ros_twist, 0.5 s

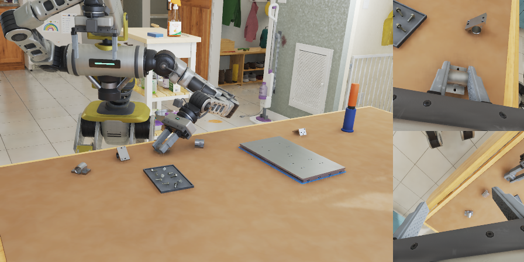R 340 18 1053, 0 0 -100, -1 100 0, 110. L 423 234 780, 51 -61 -61, -77 -64 0, 30. Base. Camera 1668 319 1285, -94 2 -34, 1 100 4

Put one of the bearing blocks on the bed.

right_twist: {linear: {x: 0.000, y: 0.000, z: 0.000}, angular: {x: 0.00, y: 0.00, z: 0.00}}
right_gripper: {position: 0.110}
left_twist: {linear: {x: 0.000, y: 0.000, z: 0.058}, angular: {x: 0.00, y: 0.00, z: 0.00}}
left_gripper: {position: 0.000}
cmd_vel: {linear: {x: 0.000, y: 0.000}, angular: {z: 0.000}}
